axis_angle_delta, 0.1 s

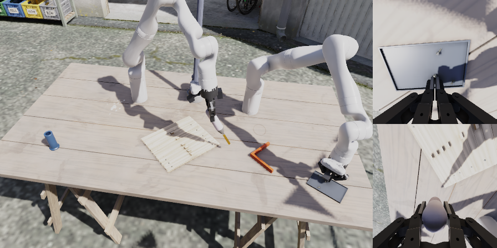R 400 125 225, 10 17 -98, -96 -23 -14, 35. L 509 663 29, -7 5 -100, -60 -80 0, 2. Camera 1323 159 1017, -72 -12 -68, -16 99 0

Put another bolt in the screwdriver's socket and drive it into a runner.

right position: 0.0 0.0 0.1; rotation: 1.00 -0.07 0.05 0.2; gripper: 2.5
left position: 0.1 0.0 0.9; gripper: 0.0
